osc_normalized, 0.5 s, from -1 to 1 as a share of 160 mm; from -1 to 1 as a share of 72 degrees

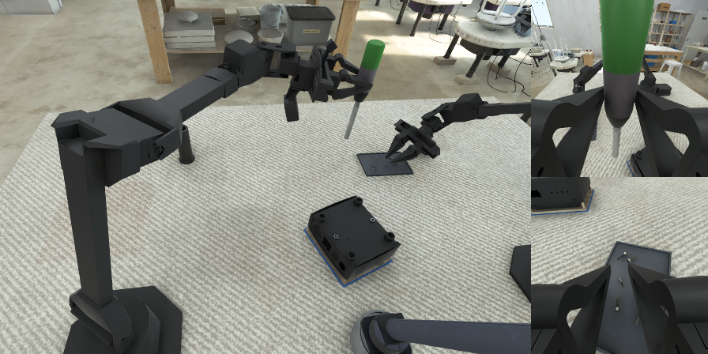R 464 -227 39, -28 77 -57, 94 34 0, 20. L 374 -13 341, -17 -97 -17, -99 17 1, 32. Camera -121 261 625, 67 -13 -73, -14 -99 5

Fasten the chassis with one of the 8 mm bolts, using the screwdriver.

[0.001, -0.001, 0.072, 0.001, -0.001, 0.002, 0.25, 0.000, 0.000, 0.000, 0.000, 0.000, 0.000, 0.16]
